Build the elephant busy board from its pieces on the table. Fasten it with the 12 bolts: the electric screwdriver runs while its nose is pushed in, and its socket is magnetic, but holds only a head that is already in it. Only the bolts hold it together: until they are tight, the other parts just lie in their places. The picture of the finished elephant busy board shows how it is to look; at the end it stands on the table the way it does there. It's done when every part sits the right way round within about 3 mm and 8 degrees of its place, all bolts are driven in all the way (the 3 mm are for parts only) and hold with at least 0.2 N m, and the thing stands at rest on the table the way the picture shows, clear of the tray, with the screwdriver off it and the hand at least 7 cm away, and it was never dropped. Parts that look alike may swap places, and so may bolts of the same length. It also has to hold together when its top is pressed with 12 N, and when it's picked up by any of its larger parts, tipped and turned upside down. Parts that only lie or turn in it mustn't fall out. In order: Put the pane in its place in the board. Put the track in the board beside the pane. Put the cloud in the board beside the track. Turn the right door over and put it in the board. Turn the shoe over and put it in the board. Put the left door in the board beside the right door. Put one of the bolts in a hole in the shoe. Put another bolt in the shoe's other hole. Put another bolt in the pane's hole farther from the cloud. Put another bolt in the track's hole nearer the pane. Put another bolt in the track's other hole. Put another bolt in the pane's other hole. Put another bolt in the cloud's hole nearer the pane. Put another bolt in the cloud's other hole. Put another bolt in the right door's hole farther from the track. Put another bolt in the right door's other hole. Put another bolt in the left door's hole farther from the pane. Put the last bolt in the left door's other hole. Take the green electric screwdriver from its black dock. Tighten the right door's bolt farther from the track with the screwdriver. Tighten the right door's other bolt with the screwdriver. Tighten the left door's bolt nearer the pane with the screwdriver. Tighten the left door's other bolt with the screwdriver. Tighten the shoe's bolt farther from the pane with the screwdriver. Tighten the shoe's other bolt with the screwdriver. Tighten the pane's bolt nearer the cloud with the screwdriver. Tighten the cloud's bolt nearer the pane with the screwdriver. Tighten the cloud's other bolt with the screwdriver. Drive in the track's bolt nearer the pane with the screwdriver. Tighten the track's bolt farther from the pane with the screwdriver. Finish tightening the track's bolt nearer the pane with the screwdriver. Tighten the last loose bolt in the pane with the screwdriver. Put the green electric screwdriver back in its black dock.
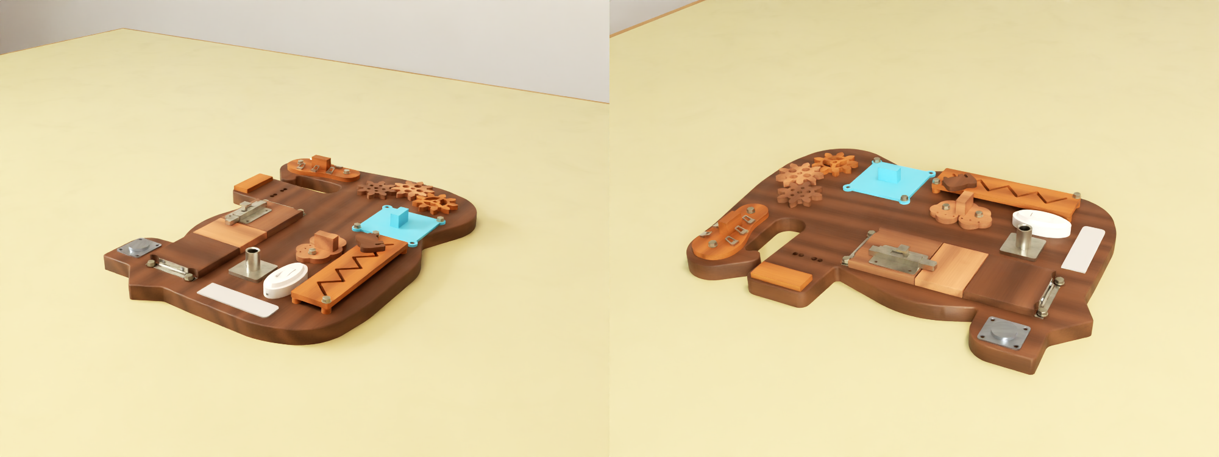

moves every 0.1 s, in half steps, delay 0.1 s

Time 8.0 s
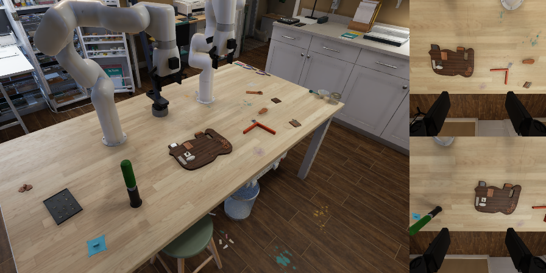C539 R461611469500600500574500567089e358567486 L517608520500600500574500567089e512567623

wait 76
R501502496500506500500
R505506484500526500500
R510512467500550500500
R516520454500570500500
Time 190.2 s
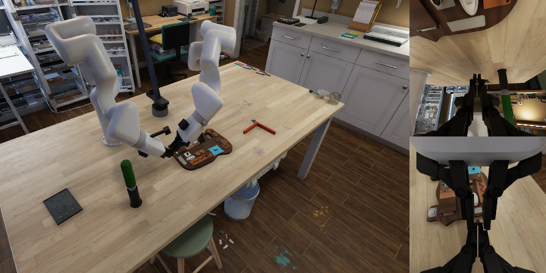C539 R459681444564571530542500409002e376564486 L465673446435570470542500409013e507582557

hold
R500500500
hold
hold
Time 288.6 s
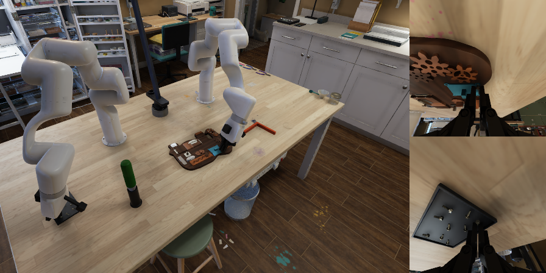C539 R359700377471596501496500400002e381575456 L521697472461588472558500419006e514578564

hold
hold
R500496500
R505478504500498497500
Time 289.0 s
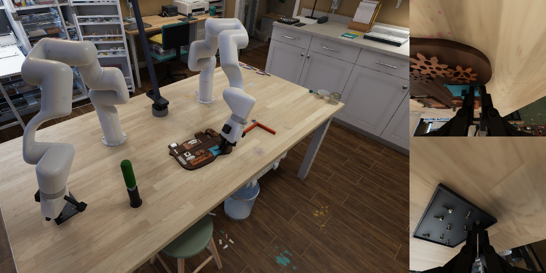C539 R359700377471596501496500400002e381575457 L521697472462588472558500419011e514578564

R515458510498496496500
R540454524494494488500
R568466543492490481500
R583476556489486476500 L500492500
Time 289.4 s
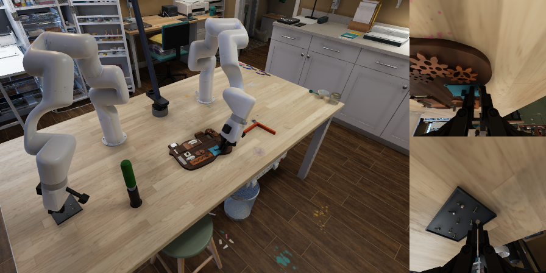C539 R369692383480598495502495400002e379569467 L521697472462588472558500419011e514578564

R591478556488486473500 L499482502
R591484559490486471500 L496466499
R591488559492486471500 L488458496500500503500
R589488558494484469500 L461456482498504506500
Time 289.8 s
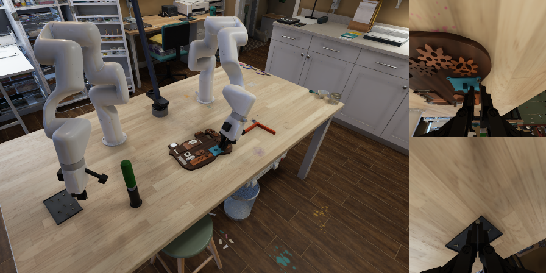C539 R386689394498599488509488401002e379565482 L520691471461588472558500419011e513576567

R589484558496484469500 L434458471494508511500
R588484559499486469500 L410458462491510511500
R588482560501486470500 L414458460491508511500
R585484560504486470500 L410456459492510514500
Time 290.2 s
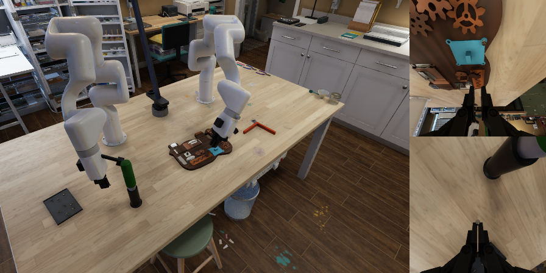C539 R404685406521597487516484403002e377564495 L505682465453583470554500416011e510575568

R588484560506484469500 L410458456493512515500
R588484560509484469500 L412458456492510514500
R592478560512484469500 L407456457492510514500
R590480564516484470500 L407460460494510513500
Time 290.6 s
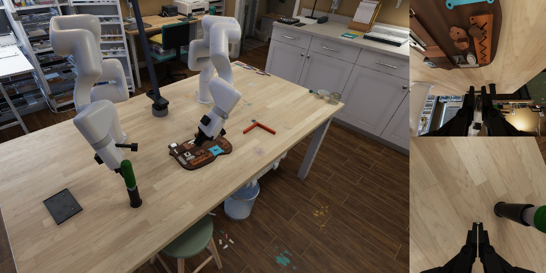C539 R424681420544590497524485404002e374564501 L483672455442576470546500411011e508576565

R592480565518482471500 L413464459493510512500
R590482564521482473500 L422480464494508511500
R587482558523482475500 L436500475497504508500
R587484558524482476500 L462516480
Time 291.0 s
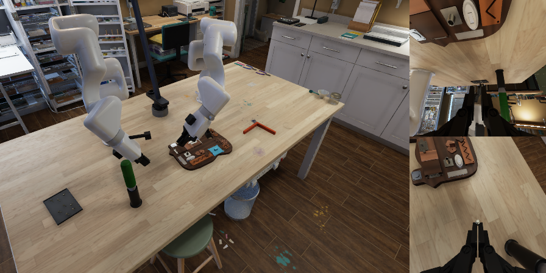C539 R440678431557581513533492406002e373564499 L470669449436571471542501409011e506579561

R583486556522482479500 L471520485499500502500
R571498546517486485500 L482516491
R555510533513492490500 L491508495
R540518524
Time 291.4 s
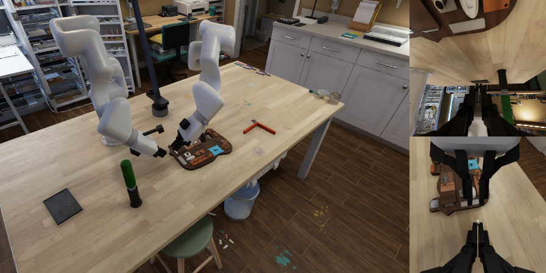C539 R455677441564572529542499409002e378564493 L466672446436571470542501409011e505582558

R526518515 L496502499
R515516510
R508510503500500500500 L498502499
R504504501
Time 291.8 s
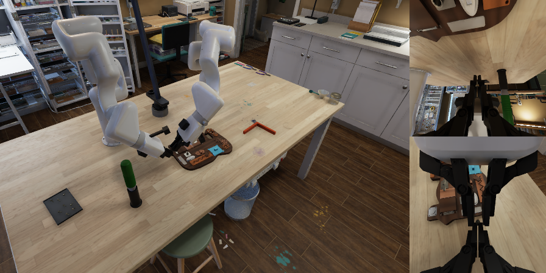C539 R459680444564571530542500409002e381564490 L465673446436571470542501409011e505582558

R503502500
R502502501
hold
hold
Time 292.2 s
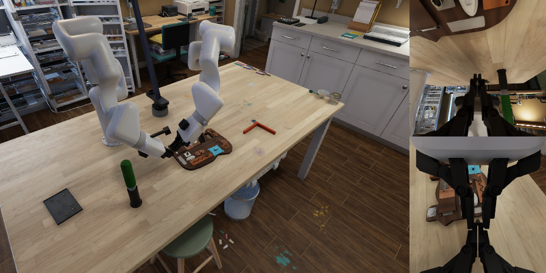C539 R460681444564571530542500409002e381564490 L465673446436571470542501409011e505582557

R500500500
hold
hold
hold
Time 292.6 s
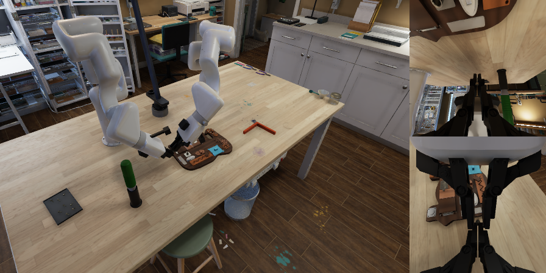C539 R460681444564571530542500409002e381564490 L465673446436571470542501409011e505582557

hold
hold
hold
hold
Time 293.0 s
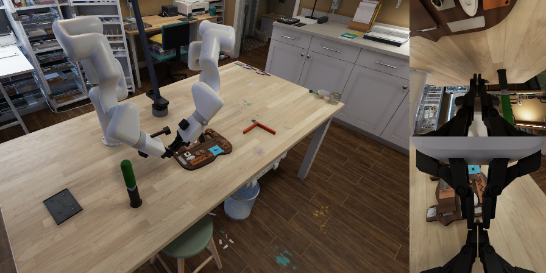C539 R460681444564571530542500409002e381564490 L465673446436571470542501409011e505582557

hold
hold
hold
hold
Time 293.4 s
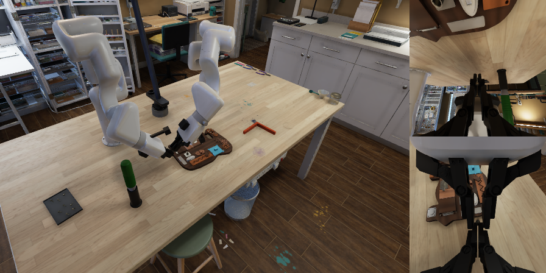C539 R460681444564571530542500409002e381564490 L465673446436571470542501409011e505582557

hold
hold
hold
hold
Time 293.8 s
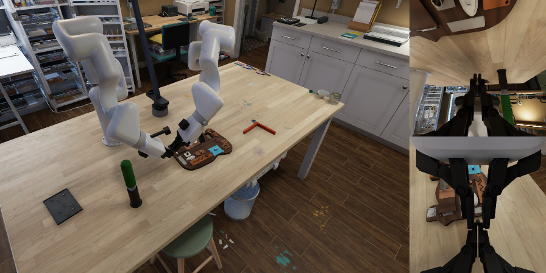C539 R460681444564571530542500409002e381564490 L465673446436571470542501409011e505582557

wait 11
L497504500
L494508498499502502500
L491510498
L495508496
L497504498
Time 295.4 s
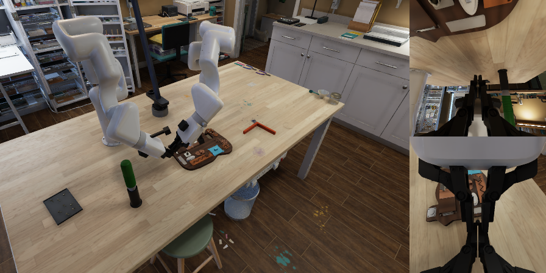C539 R460681444564571530542500409002e381564490 L464674446435570471541500409011e505583556

L496504499
hold
hold
L500500500
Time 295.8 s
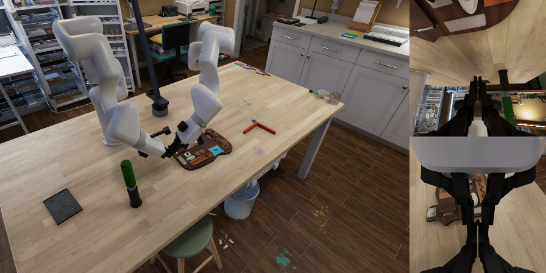C539 R460681444564571530542500409002e381564490 L463675446435570471541500409011e505583556

hold
L498500499
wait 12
L500500500500500500489
hold
hold
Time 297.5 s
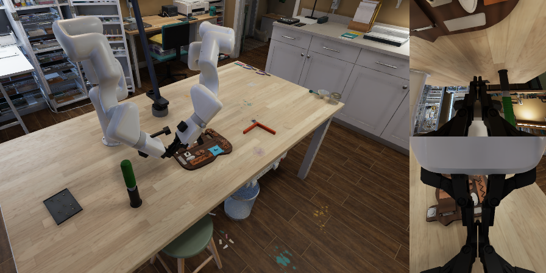C539 R460681444564571530542500409002e381564490 L463675445435570471541500409011e505583556

hold
hold
hold
hold
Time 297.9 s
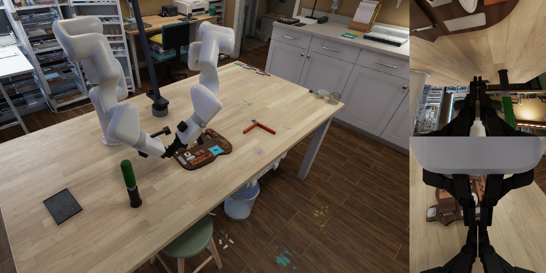C539 R460681444564571530542500409002e381564490 L463675445435570471542500409006e505583556

hold
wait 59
R500500500500500500514
R500500500500500500503
hold
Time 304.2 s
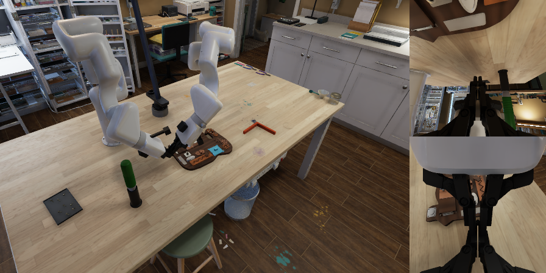C539 R460681444564571530542500409011e381564490 L463675445435570471541500409006e505583556

hold
hold
hold
R496498499
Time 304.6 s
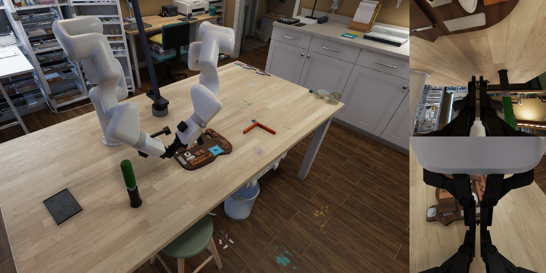C539 R460681444564571530542500409008e381564490 L463675445435570471541500409006e505583556

R477488490
R455478480498502506500 L505498504500502497500
R431484471491504521500 L520488511495510491500
R415500469486508534500 L538480517489522481500
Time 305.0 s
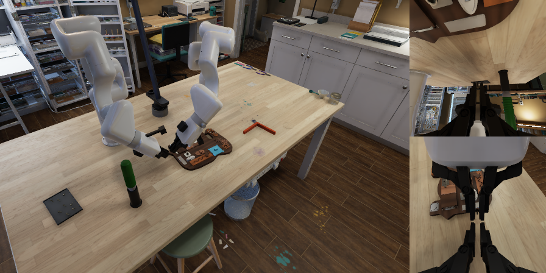C539 R451678440560575527541500409008e377564495 L465674446436571471539498408006e505582557

R401512460480514548500 L548490523481544462500
R396518454479520555500 L546512529475562447500
R397520447483526553500 L543520529475576442500
R397520444490532548500 L547520527479584443500
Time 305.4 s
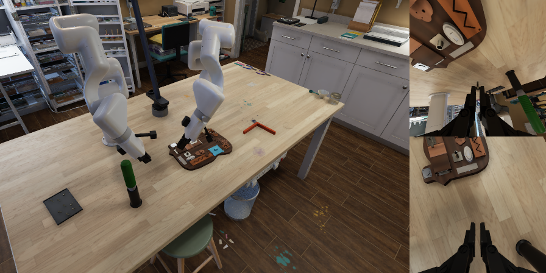C539 R428681429530595508525501403008e373564503 L476675452455588483488475404006e504580560

R401516445497538539500 L551520525487588446500
R399516448501546531500 L550524530493590451500
R395516452501552524500 L550522530499594456500
R393518458504556518500 L550522530507596459500
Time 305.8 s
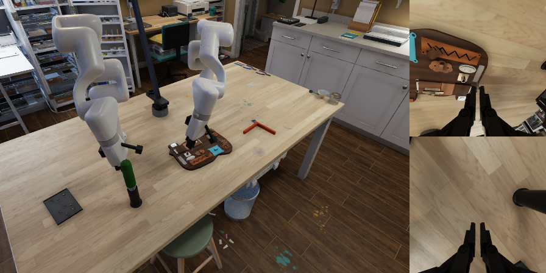C539 R410684420513599503496503400008e376564501 L485679457477597497432482429006e503581559

R392518466507560513500 L550520527514596466500
R390520469508566512500 L550522527522596472500
R389520476510572510500 L550520527530594478500
R390518482513578510500 L544520528534592483500
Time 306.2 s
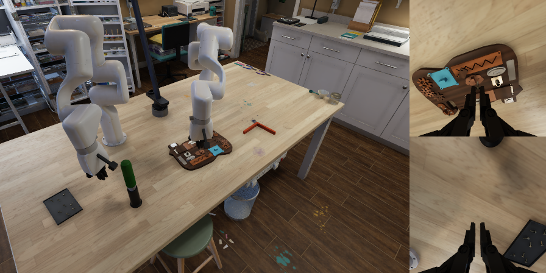C539 R387688414507600504452507413008e377564495 L495683463502599517401504488006e502586553

R392516486516584512500 L543518526537584489500
R399514486519584515500 L537516521538574494500
R417514485520572516500 L529516518534562499500
R427514483520564516500 L523520516530550501500
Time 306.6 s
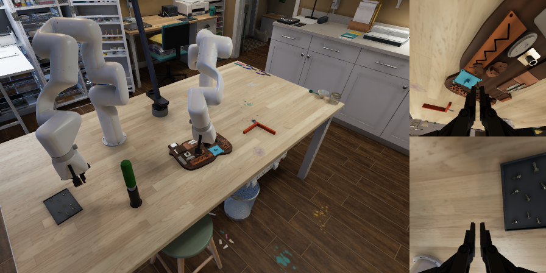C539 R367691411503599514412509454008e376564485 L503686468521592534409505541006e502594546

R436516480522560517500 L517528511521532499500
R441512481519558518500 L509532505511516499500
R458510485516544512500 L503524502
R469506488511532509500 L502512501502502501500
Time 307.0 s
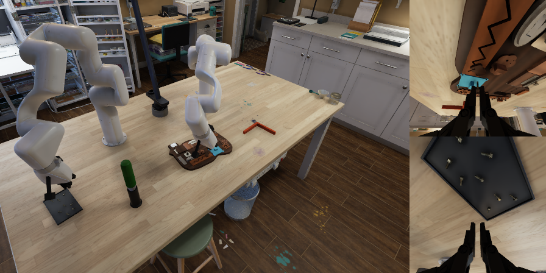C539 R354694407500596528400502495008e374568472 L506692469527588540417500555006e501598543

R485502493506516505500 L500504500
L500504500
L502504501
hold
